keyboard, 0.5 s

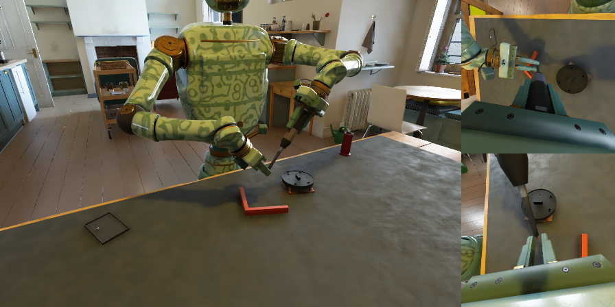R 109 402 749, 60 74 29, 44 0 -90, 15. L 204 272 797, -52 82 -24, 73 58 35, 32. Base. Camera 1252, 0 41 91, 100 1 0

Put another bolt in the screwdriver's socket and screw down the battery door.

R> x6 L> d3 r5 w2 x32
